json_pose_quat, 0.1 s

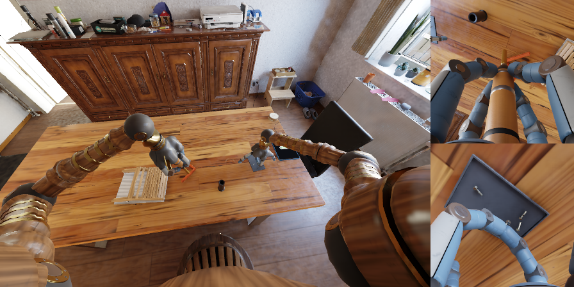R 642 -397 37, 1 1 -100, -100 5 -1, 0, tips 0 -7 162, 128 0 171, 0 7 162, -128 0 171. L 482 97 391, 9 -25 -96, -87 45 -19, 23, tips 0 25 178, 22 0 179, 0 -18 180, -21 -1 178. Base. Camera 112 -12 992, 61 -9 -79, -14 -99 0
{"right": {"position": [0.642, -0.397, 0.037], "rotation": [0.004, -0.689, 0.725, 0.000], "gripper": 0.000, "thumb": [0.000, -0.007, 0.162], "index": [0.128, 0.000, 0.171], "middle": [0.000, 0.007, 0.162], "ring": [-0.128, 0.000, 0.171]}, "left": {"position": [0.482, 0.097, 0.391], "rotation": [0.027, 0.510, -0.850, 0.130], "gripper": 0.023, "thumb": [0.000, 0.025, 0.178], "index": [0.022, 0.000, 0.179], "middle": [0.000, -0.018, 0.180], "ring": [-0.021, -0.001, 0.178]}, "base": [0.000, 0.000, 0.000]}

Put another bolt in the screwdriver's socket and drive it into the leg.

{"right": {"position": [0.640, -0.390, 0.057], "rotation": [0.004, -0.663, 0.748, 0.001], "thumb": [0.000, -0.005, 0.160], "index": [0.124, 0.000, 0.173], "middle": [0.000, 0.003, 0.159], "ring": [-0.124, 0.000, 0.173]}, "left": {"position": [0.482, 0.097, 0.392], "gripper": 0.009, "thumb": [-0.003, 0.007, 0.168], "index": [-0.014, 0.000, 0.154], "middle": [0.000, 0.011, 0.162], "ring": [0.011, -0.004, 0.157]}}
